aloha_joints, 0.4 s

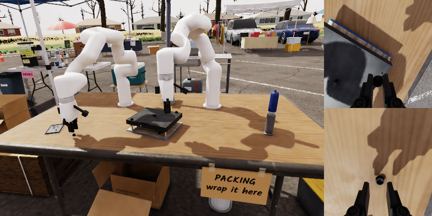R joints 16 27 -30 115 20 42 -116, 570 -443 54, 0 0 -100, 100 1 0, 28. L joints 78 24 -56 109 23 60 -63, 521 82 163, -1 1 -100, 97 26 -1, 15. Camera 1441 247 524, -91 -19 -36, -19 98 -5
[1.363, 0.416, -0.978, 1.903, 0.398, 1.044, -1.096, 0.17, 0.271, 0.479, -0.518, 2.014, 0.347, 0.733, -2.032, 0.31]

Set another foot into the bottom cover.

[1.283, 0.579, -0.886, 1.823, 0.532, 0.998, -1.137, 0.00, 0.272, 0.480, -0.518, 2.013, 0.346, 0.733, -2.030, 0.31]
